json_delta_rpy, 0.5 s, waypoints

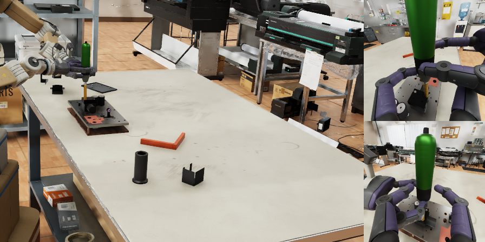R 473 -41 972, 70 70 -13, 71 -71 0, 43, tips 0 -30 146, 0 29 147. L 485 -41 939, 69 -70 -18, -71 -70 0, 25, tips 0 22 130, 0 -19 130. Base. Camera 765 -1979 1457, 5 94 -33, 100 -2 8

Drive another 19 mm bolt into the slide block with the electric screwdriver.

{"right": {"position": {"x": 1.5, "y": 0.5, "z": 2.5}, "rotation": {"roll": -5.2, "pitch": 5.0, "yaw": -0.4}, "thumb": {"thumb_x": 0.0, "thumb_y": -0.5, "thumb_z": 0.0}, "index": {"index_x": 0.0, "index_y": 0.1, "index_z": -0.1}}, "left": {"position": {"x": 0.1, "y": 0.1, "z": 0.4}, "rotation": {"roll": 0.1, "pitch": 0.0, "yaw": 0.0}, "grip": 0.08, "thumb": {"thumb_x": 0.0, "thumb_y": -16.9, "thumb_z": -9.9}, "index": {"index_x": 0.0, "index_y": 24.0, "index_z": -13.0}}}
